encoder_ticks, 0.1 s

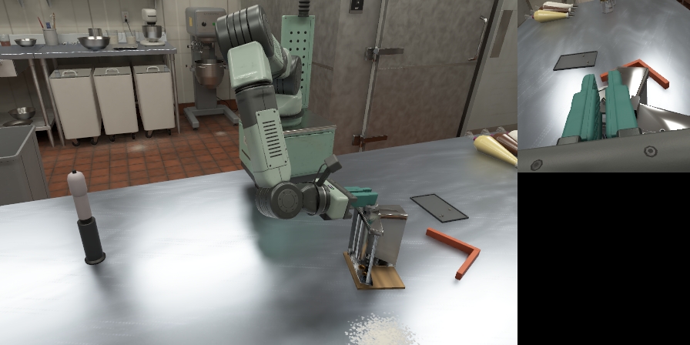R joints 38 63 20 99 51 76 26, 437 1 194, -3 99 -17, 100 3 0, 11. Camera 975 -466 579, -84 32 -44, 35 94 1
2481,2768,2273,3179,2632,2914,2341,11

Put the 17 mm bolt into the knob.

2481,2756,2275,3186,2634,2916,2345,11
